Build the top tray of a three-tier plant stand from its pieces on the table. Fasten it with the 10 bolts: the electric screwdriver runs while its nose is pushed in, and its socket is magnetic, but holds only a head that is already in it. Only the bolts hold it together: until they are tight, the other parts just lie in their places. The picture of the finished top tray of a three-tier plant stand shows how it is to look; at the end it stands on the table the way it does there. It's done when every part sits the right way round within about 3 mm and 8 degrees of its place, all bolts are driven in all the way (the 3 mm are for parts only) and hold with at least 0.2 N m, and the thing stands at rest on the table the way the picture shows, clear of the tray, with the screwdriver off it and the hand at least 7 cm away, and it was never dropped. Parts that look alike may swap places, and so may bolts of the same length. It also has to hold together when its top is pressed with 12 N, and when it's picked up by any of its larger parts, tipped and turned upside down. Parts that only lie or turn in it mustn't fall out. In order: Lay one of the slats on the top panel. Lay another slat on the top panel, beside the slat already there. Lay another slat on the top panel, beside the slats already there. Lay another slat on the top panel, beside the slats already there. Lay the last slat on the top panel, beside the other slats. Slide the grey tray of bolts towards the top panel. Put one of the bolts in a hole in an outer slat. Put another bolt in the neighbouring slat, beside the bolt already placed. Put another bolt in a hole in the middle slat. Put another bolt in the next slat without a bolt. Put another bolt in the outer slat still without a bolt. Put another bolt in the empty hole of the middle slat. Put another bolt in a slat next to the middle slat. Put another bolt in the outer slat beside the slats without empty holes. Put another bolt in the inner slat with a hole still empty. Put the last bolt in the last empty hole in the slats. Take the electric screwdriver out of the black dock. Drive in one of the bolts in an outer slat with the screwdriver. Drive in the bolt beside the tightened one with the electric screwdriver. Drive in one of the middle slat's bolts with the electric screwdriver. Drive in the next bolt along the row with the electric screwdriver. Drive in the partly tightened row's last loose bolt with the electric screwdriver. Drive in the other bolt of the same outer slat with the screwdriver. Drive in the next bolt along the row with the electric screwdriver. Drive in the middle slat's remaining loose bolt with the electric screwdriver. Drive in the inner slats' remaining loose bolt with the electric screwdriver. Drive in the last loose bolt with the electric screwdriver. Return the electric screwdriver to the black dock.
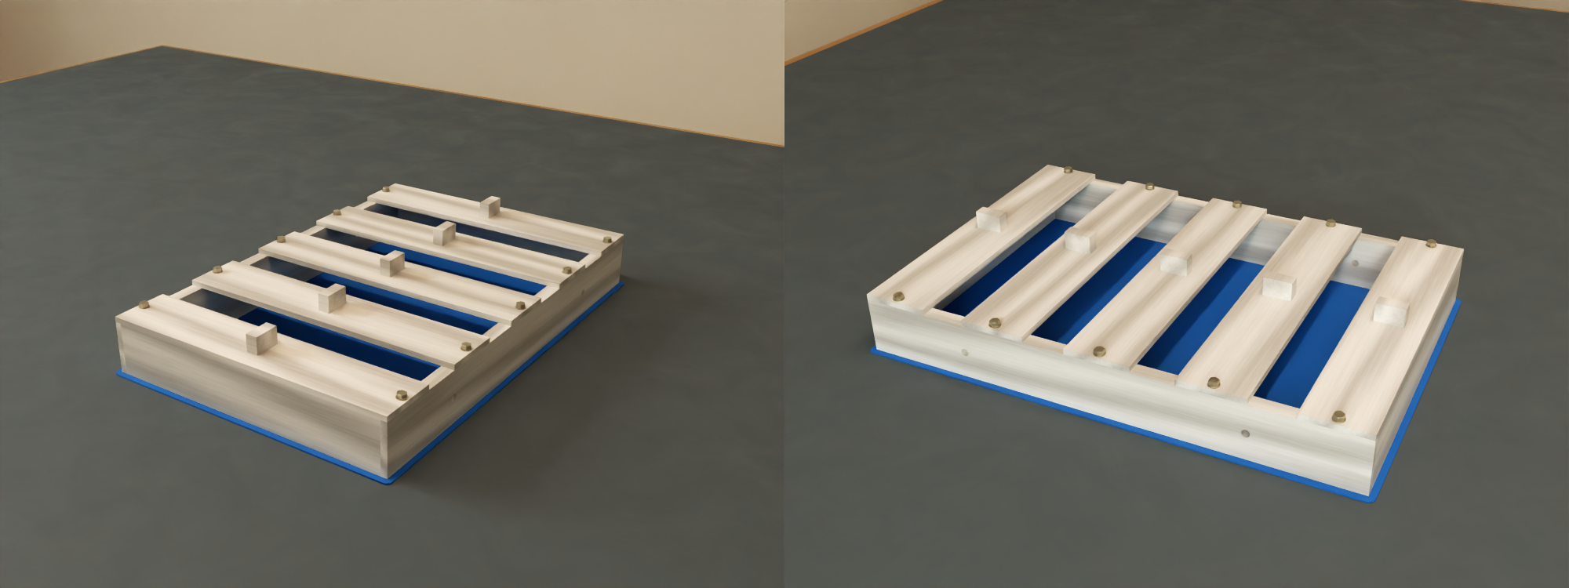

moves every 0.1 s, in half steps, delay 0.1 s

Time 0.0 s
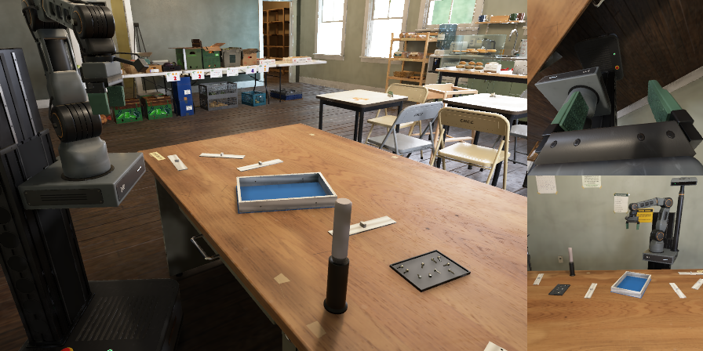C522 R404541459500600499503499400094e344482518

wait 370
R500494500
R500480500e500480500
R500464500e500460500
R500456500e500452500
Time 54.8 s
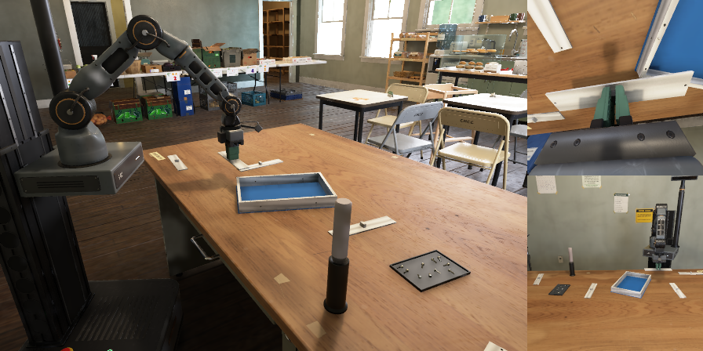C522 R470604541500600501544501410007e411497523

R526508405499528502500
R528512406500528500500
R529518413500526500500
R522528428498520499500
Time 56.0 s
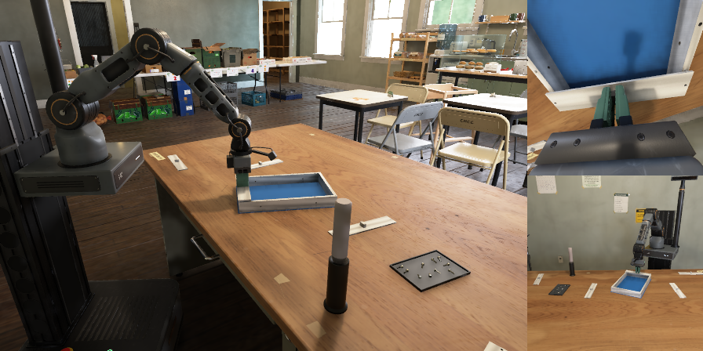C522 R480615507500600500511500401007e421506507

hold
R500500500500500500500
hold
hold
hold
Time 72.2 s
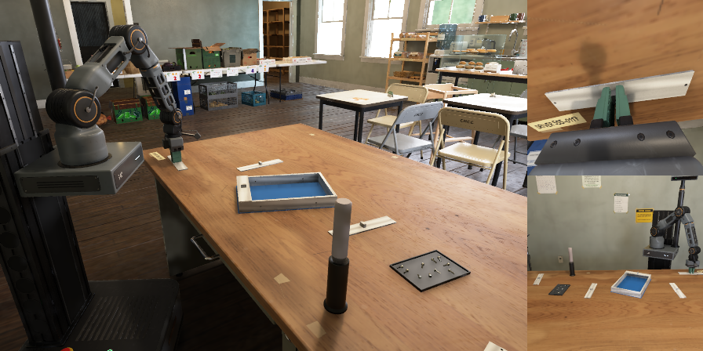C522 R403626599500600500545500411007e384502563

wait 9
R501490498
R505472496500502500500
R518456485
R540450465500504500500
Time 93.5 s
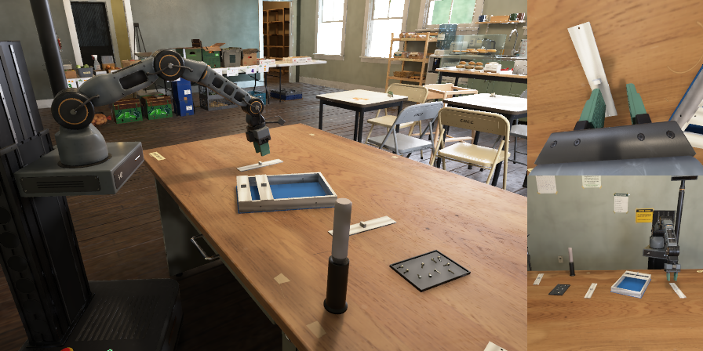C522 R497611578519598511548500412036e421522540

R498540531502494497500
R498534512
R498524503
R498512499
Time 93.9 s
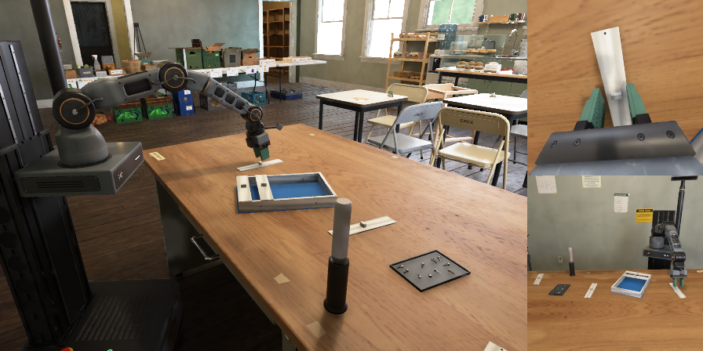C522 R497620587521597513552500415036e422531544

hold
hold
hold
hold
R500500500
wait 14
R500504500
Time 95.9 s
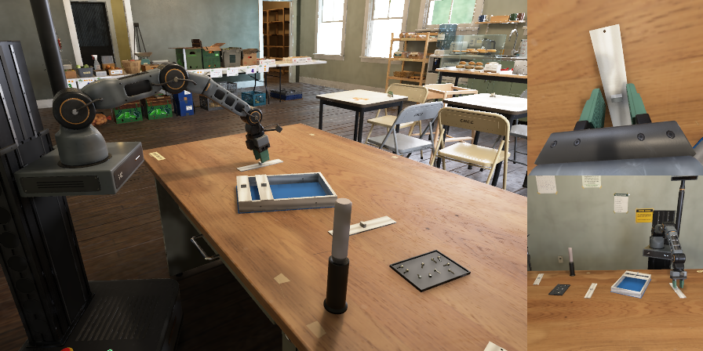C522 R497621587521597513552500414036e422532544

R499510497
R499514497
R502514497
R501510498
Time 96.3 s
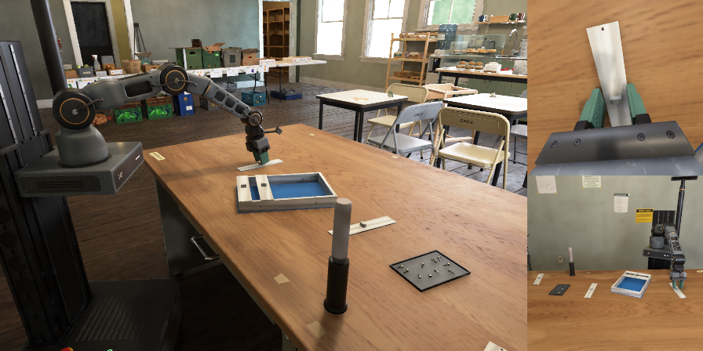C522 R497624587521597513552500414036e422533544

R500506500
R499502502
hold
R499500502500500500464
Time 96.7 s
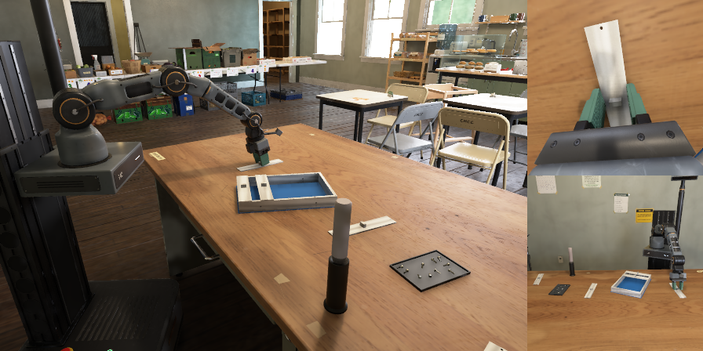C522 R497625587521597513552500414036e422534545

hold
R500500500
hold
hold
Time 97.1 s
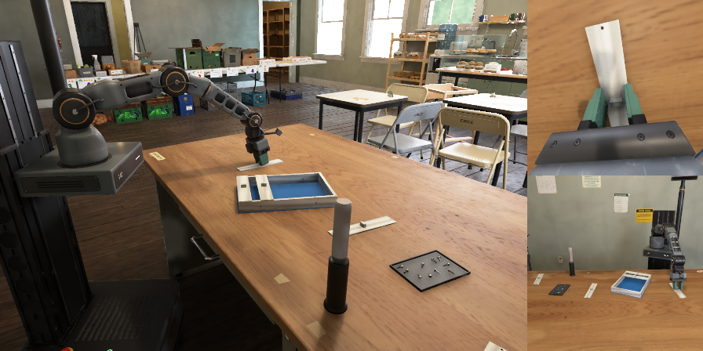C522 R496625587521597513552500414020e422534545

hold
hold
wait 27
R498492499
R496472502500496500500
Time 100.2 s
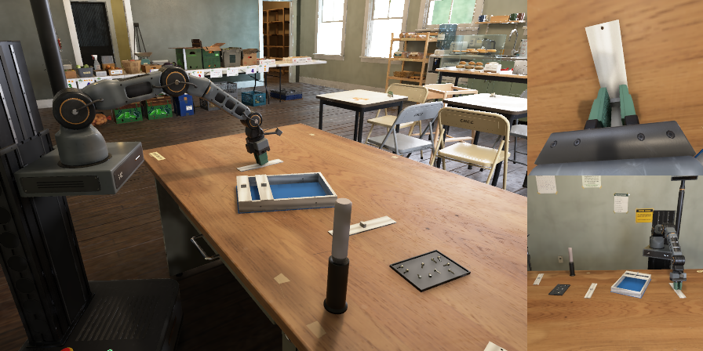C522 R496625587521597513552500414017e422534545

R483454509500490500500
R453450522500482500500
R428454533500476500500
R416458542500472500500
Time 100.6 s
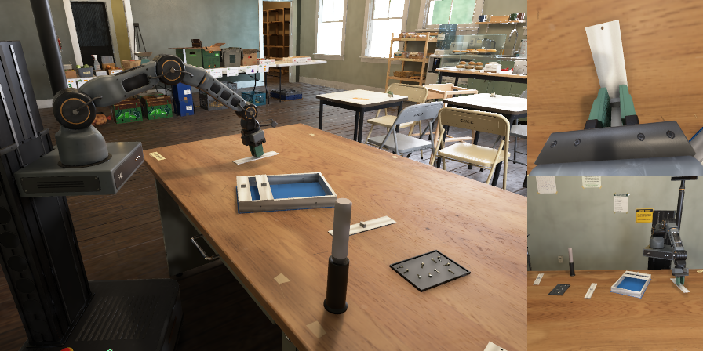C522 R488614591520597516562500421017e417521546

R410464546499468502500
R405472545499466502500
R404478544500464500500
R404478544500462500500
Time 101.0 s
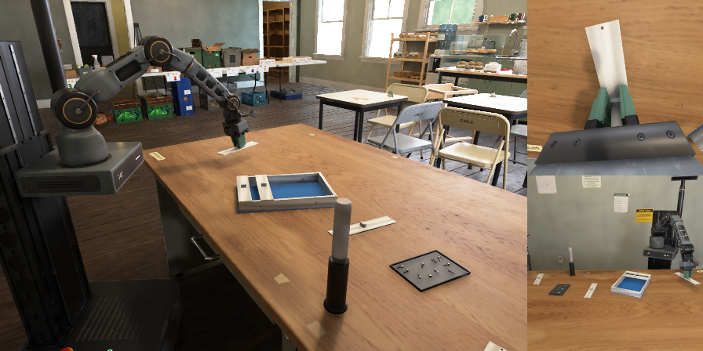C522 R470608600516597519577500437017e410511548

R405480543499462502500
R406482544499462502500
R405484543500460500500
R404486540500460500500
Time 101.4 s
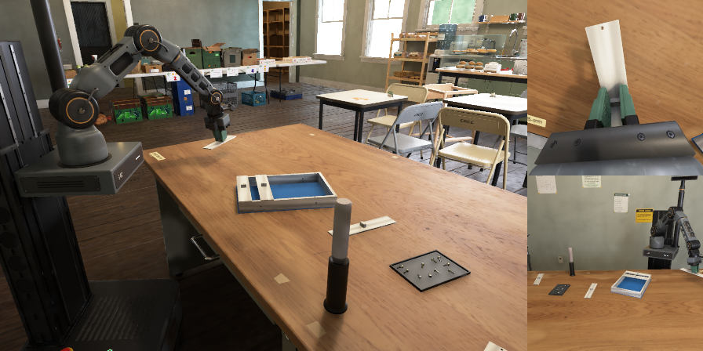C522 R447604611509597523594499465017e398501552

R402486539500460500500
R398488541501460503500
R399488544501460503500
R401488545500460500500
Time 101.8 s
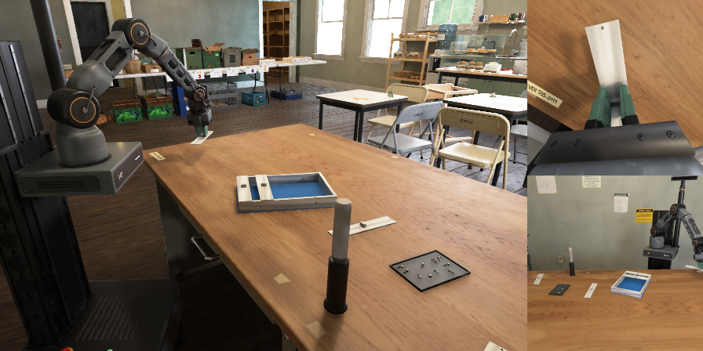C522 R428601618503597524600499490017e391497554

R402490543500460500500
R405494543502460501500
R403498542501462503500
R399502540499464502500
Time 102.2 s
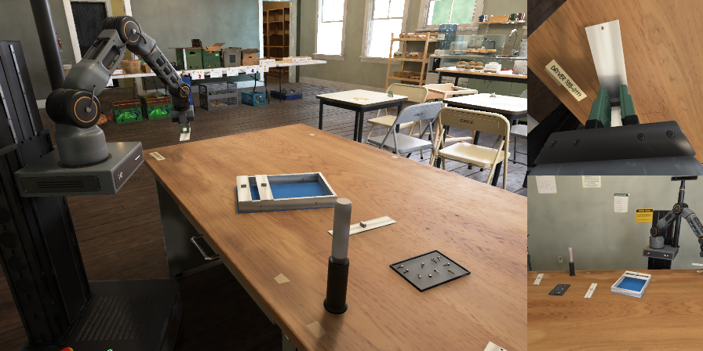C522 R406600628496597524598499521017e382495558

R397504540500464500500
R399506544500466500500
R401504545502468501500
R403500546502470501500
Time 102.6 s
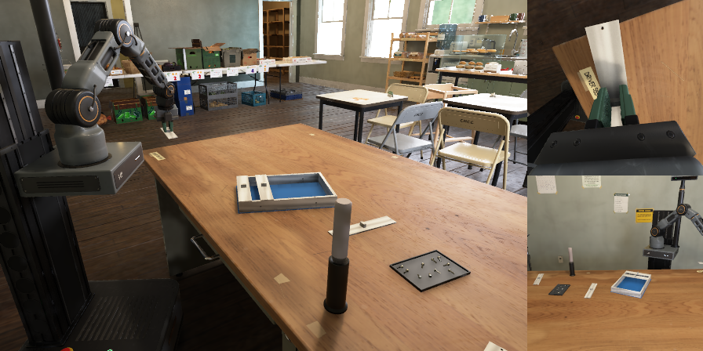C522 R384601637490597522589499545017e373497563

R411496544500474500500
R428494533500478500500
R451496521502486501500
R479496509
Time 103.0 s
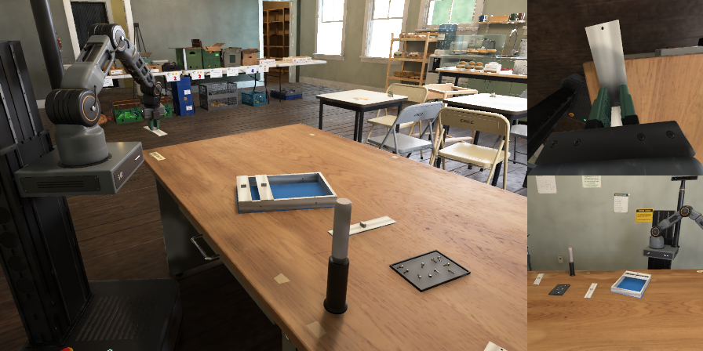C522 R366600645486597520579499561017e365500568

R495498502499498502500
hold
R500500500500500500500
hold
B499500498
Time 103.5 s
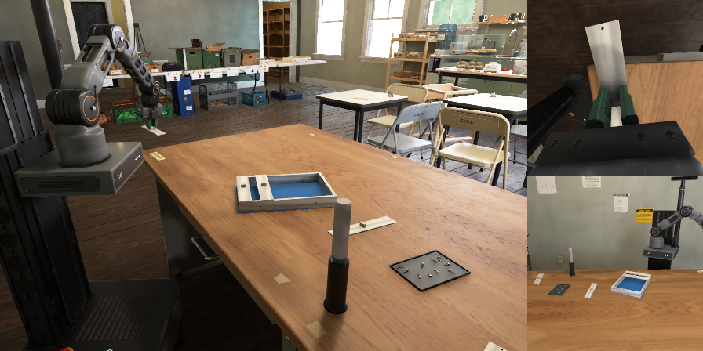C522 R365600646485597520578499562017e363501569

R508500498500502500500 B491500489
R526500494500506500500 B478501472
R548500488500510500500 B465501455
R559498481500512500500 B455502444
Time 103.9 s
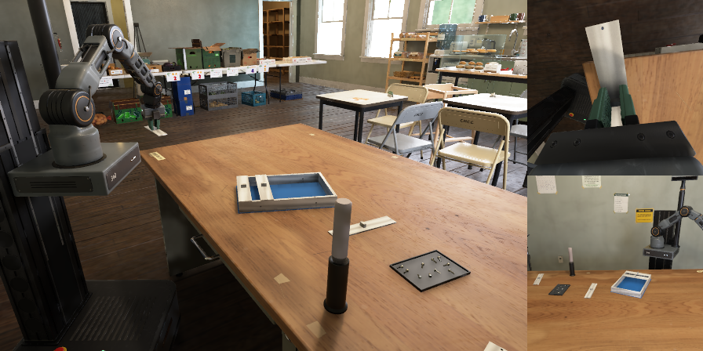C522 R370600643487597521583500555017e362501567

R554498478500512500500 B450503437
R539498480501510498500 B449503435
R519500490 B454503444
R494500506500498500500 B463502456
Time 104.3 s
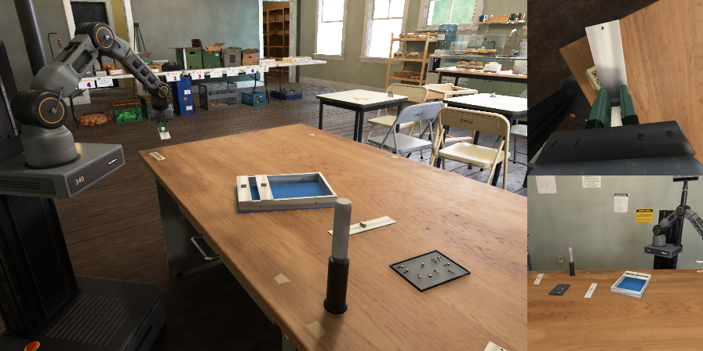C522 R384600630493597524596499529017e355499559

R473500519500492500500 B477501473
R454500532500488500500 B491500489
R449500533500488500500 B504500493
R469502519500492500500 B515500484
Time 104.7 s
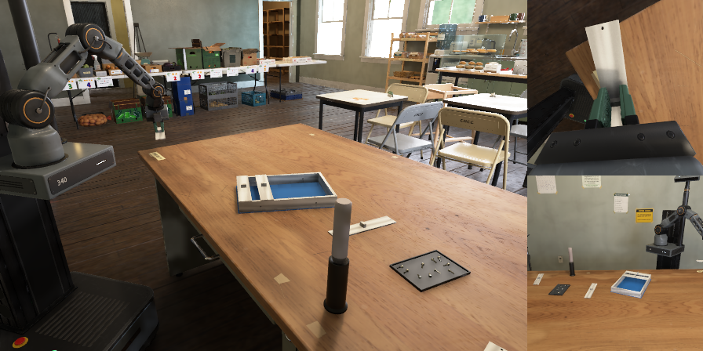C522 R377600633493597524595499531017e349500561

R504500500499500502500 B525500471
R532500484501506503500 B534499458
R542500475502510501500 B542498448
R541500473500510500500 B548497440
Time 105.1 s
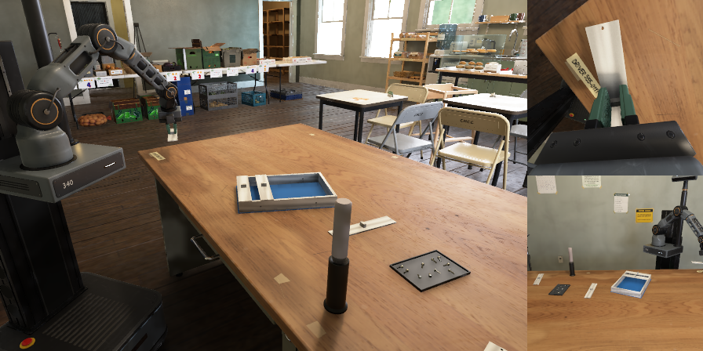C522 R400600621495597524598500521017e361501555

R534498473500508500500 B555497434
R526500478500506500500 B560496429
R520500481500506500500 B564496425
R517500482500506500500 B566495422
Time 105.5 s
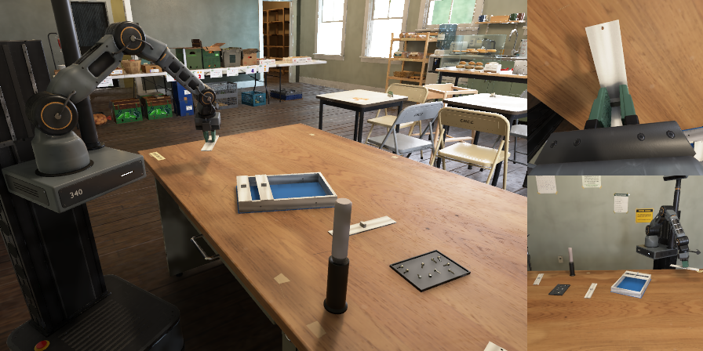C522 R449600585502597525600500495017e393500532

R511498485 B568495421
R505498491 B566495423
R498498499 B565495426
R495500504 B560496430
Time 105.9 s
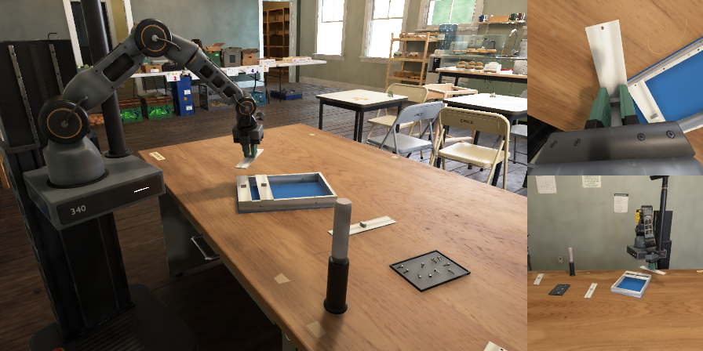C522 R491600534508597524595500469017e423500497

R490498513498498499500 B556496437
R488498521498496499500 B550497443
R488500525500494500500 B542498452
R488500534500492500500 B534498461
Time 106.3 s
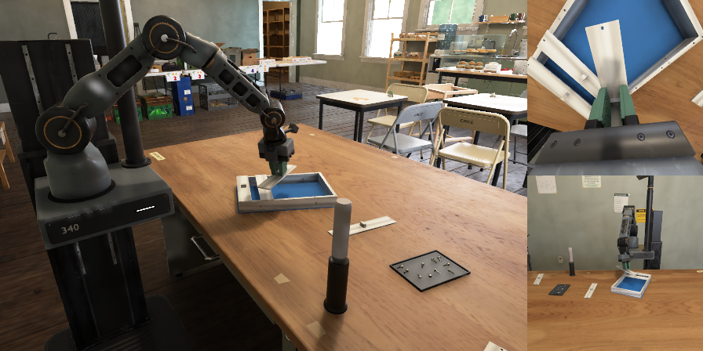C522 R512600493512597521589499454017e440500466

R488498537500492500500 B525499470
R486498540500492500500 B516499483
R484498548500490500500 B508499495
R485500551500490500500 B507499506
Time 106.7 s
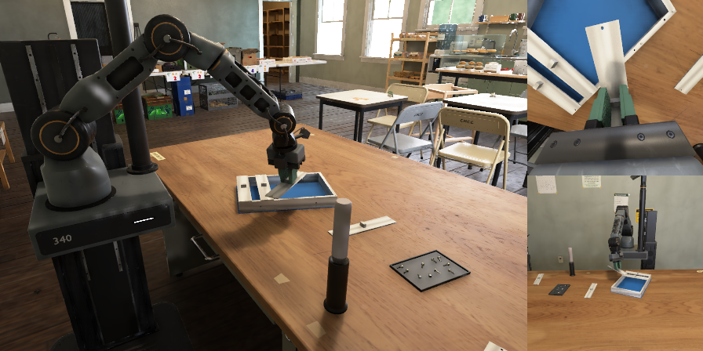C522 R517600482512597521588500452017e446500453

R485500551500490500500 B514499520
R485500551501488498500 B525500535
R480500555501486498500 B535501550
R475500557500488500500 B542502562
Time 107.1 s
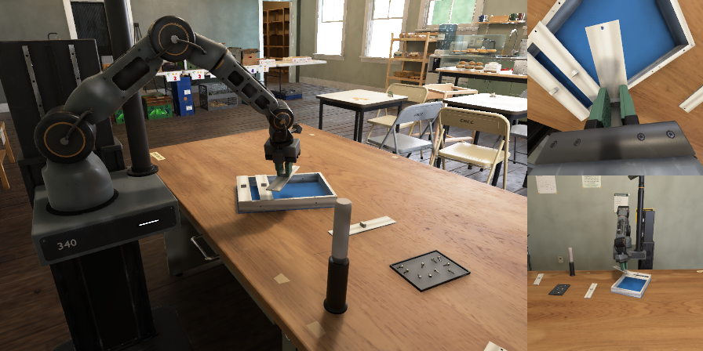C522 R514600496509597523594499467017e447501456

R473500551500488500500 B549503571
R476500539502490501500 B553503575
R481500526502494501500 B555504577
R489500515500496500500 B554504577
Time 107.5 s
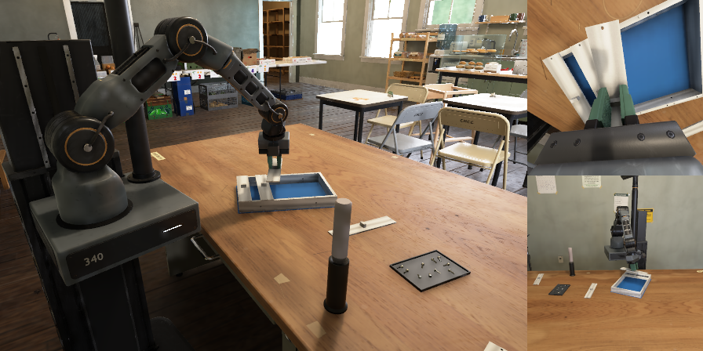C522 R507600513502597525600499494017e453501456

B551504573
R507500495500502500500 B546503563
R518498485500506500500 B540503554
R529498477500508500500 B530502541
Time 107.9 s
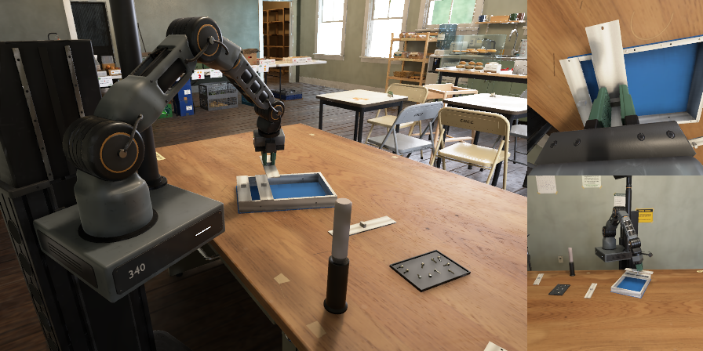C522 R503600520497597525599499516017e463501453

R535500474500510500500 B520502526
R546500467500512500500 B510501511
R549500461500512500500
R539498467500510500500
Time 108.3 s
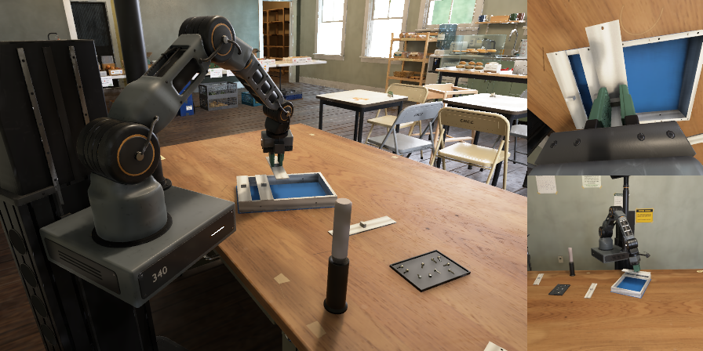C522 R510600516497597525599499514017e469501450

R523500479500506500500
R511500488
R502500497498502499500
hold
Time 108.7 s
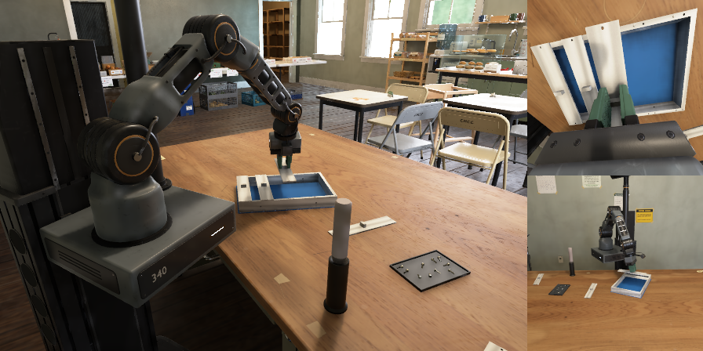C522 R515600512498597525600499510017e471501447

R499500502500500500500
hold
hold
B500500500
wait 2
R499504502
R499518506
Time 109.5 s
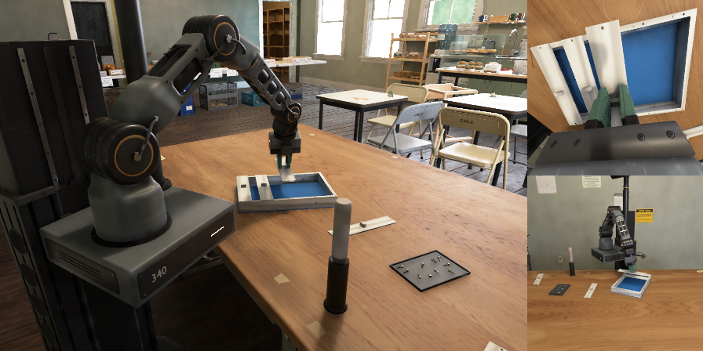C522 R515600512498597525600499509017e471501448

R499534511500498500500
R499546511
R500548504500498500500
R500540500
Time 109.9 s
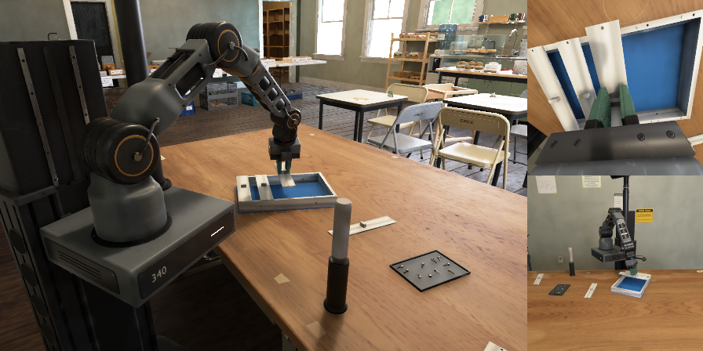C522 R514608514498597524599500510017e473507451

R500530500
R498518499
R498512499
hold
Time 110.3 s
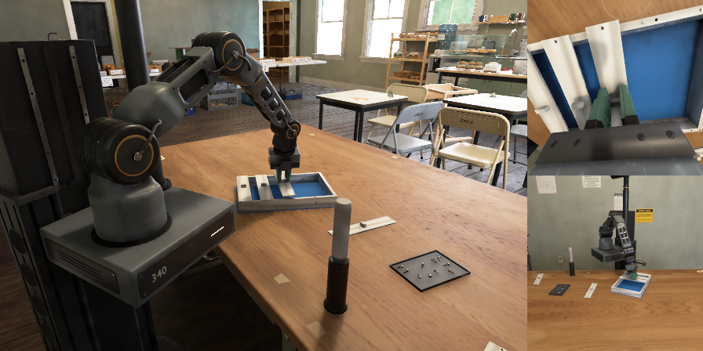C522 R514614514498597524599499511017e474509452

hold
hold
hold
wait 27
R501502498499500502500
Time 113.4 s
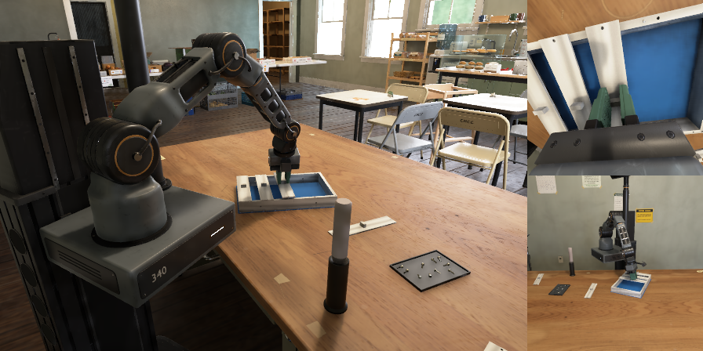C522 R514614514498597524599499511017e474510453

hold
R501504498
R498504499
hold
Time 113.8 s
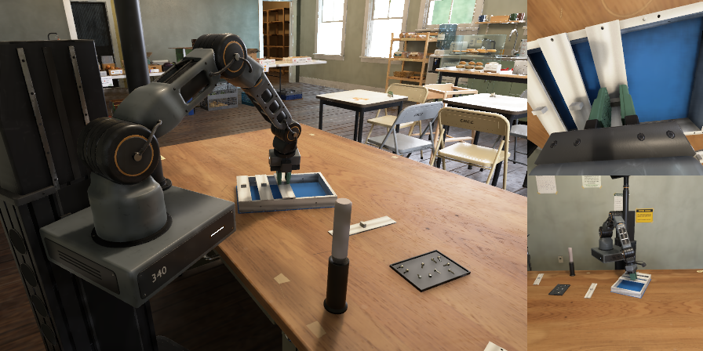C522 R514615514497597524599500511017e475510453

R498502499
R498502499
R499504502
hold
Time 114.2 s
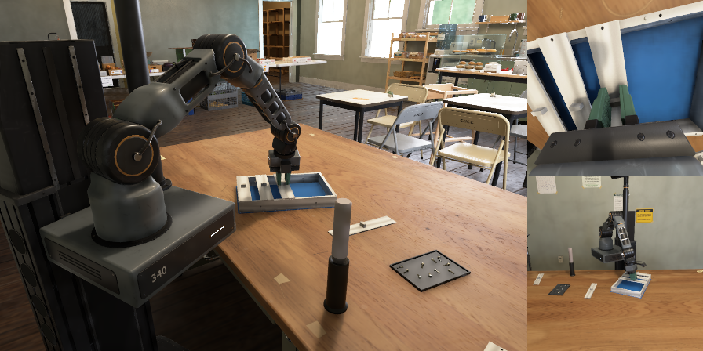C522 R514615514497597524599500511017e475510453

hold
hold
R500502500
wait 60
R500502500502500501519
hold
hold
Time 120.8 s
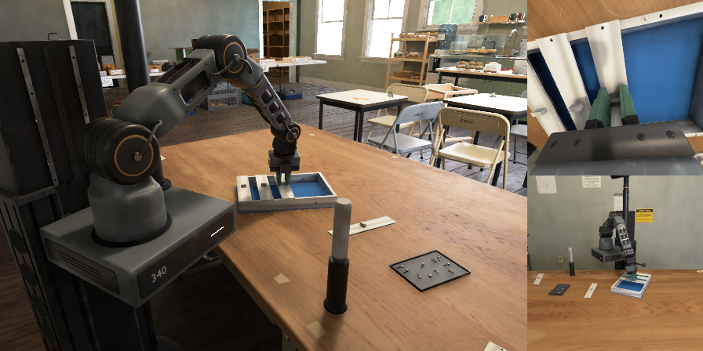C522 R514616514497597525599500511017e475511453

hold
hold
hold
hold
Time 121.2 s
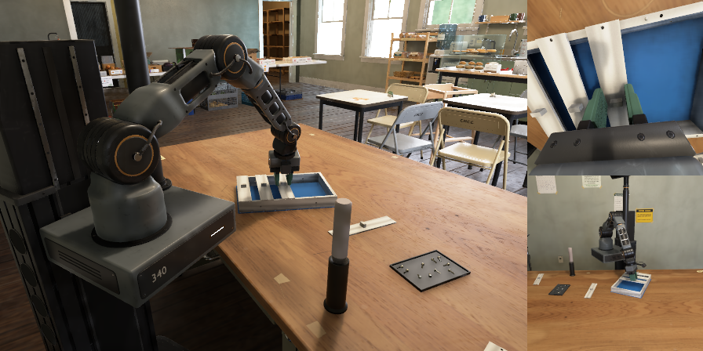C522 R514616514497597525599500511034e475511453

R501484498499502502500
R502464497497506501500
R522454478497516501500
R547458453495528502500
